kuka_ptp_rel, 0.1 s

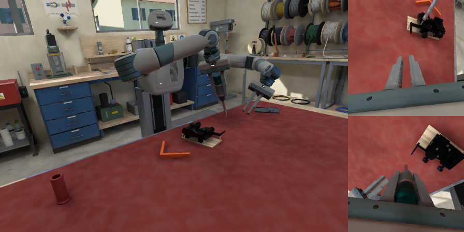R joints 94 26 -77 97 -78 87 -55, 601 -13 238, -1 32 -95, -79 -59 -19, 34. L joints 80 53 -85 95 -56 62 -27, 612 176 108, -6 -72 -69, -82 -36 45, 17. Torso joints 604. Base. Camera 1245 -705 481, -79 51 -35, 56 82 -7

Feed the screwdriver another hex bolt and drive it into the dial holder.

R: PTP_REL {A1 -0.24, A2 -0.29, A3 -0.38, A4 -0.30, A5 -0.07, A6 1.12, A7 -3.94}
R: GRIP(0.0)
L: PTP_REL {A1 0.92, A2 1.07, A3 -1.73, A4 0.39, A5 -0.74, A6 0.05, A7 7.26}
SET_torso({t1 5.2})
